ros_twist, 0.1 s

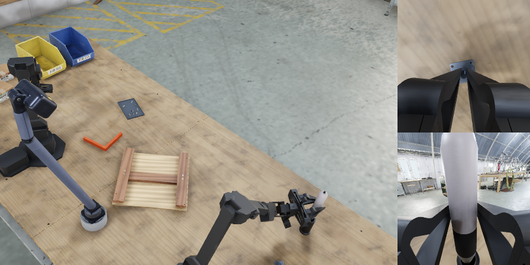R 592 -646 175, 79 -61 0, -61 -79 0, 32. L 228 744 18, 0 0 -100, -81 58 0, 7. Camera -453 -778 1339, 59 43 -69, 66 -74 10

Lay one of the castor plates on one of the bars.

right_twist: {linear: {x: -0.003, y: -0.003, z: -0.035}, angular: {x: 0.00, y: 0.05, z: 0.00}}
right_gripper: {position: 0.022}
left_twist: {linear: {x: 0.000, y: 0.000, z: 0.000}, angular: {x: 0.00, y: 0.00, z: 0.00}}
left_gripper: {position: 0.000}
